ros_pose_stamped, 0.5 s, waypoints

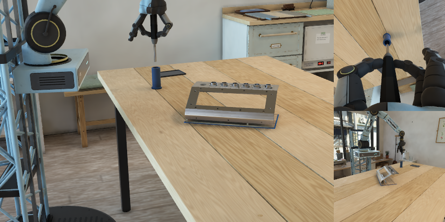R 433 470 237, -2 14 -99, -97 26 5, 21, tips 0 -26 158, 30 95 177, 0 19 160, -30 95 176. Camera 408 -1680 579, 3 95 -31, 100 -4 -3
pose: {position: {x: 0.4334, y: 0.4695, z: 0.2367}, orientation: {x: -0.607, y: 0.792, z: 0.061, w: 0.034}}
gripper: {position: 0.0214}
thumb: {thumb_x: 0.0000, thumb_y: -0.0260, thumb_z: 0.1577}
index: {index_x: 0.0303, index_y: 0.0949, index_z: 0.1765}
middle: {middle_x: 0.0000, middle_y: 0.0186, middle_z: 0.1600}
ring: {ring_x: -0.0303, ring_y: 0.0946, ring_z: 0.1763}

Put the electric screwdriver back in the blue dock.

pose: {position: {x: 0.4347, y: 0.4670, z: 0.1791}, orientation: {x: -0.607, y: 0.791, z: 0.065, w: 0.038}}
gripper: {position: 0.0071}
thumb: {thumb_x: 0.0000, thumb_y: -0.0138, thumb_z: 0.1523}
index: {index_x: 0.0303, index_y: 0.0952, index_z: 0.1764}
middle: {middle_x: 0.0000, middle_y: -0.0014, middle_z: 0.1483}
ring: {ring_x: -0.0303, ring_y: 0.0946, ring_z: 0.1759}
